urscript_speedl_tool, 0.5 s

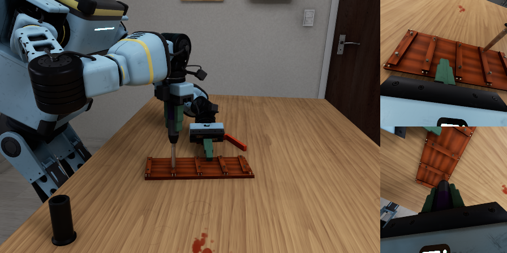R -42 279 832, 0 100 0, 66 0 -75, 30. L 64 408 912, 6 50 -86, -100 1 -7, 0. Base. Camera 431, 0 32 95, 100 -1 0

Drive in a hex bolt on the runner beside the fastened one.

speedl(in_tool([-0.001, 0.000, 0.011, 0.00, 0.00, 0.00]), a=5) # right
rq_move(255) # right
speedl(in_tool([0.000, 0.000, 0.000, 0.00, 0.00, 0.00]), a=5) # left
rq_move(255) # left
set_base([0.000, 0.000, 0.000])
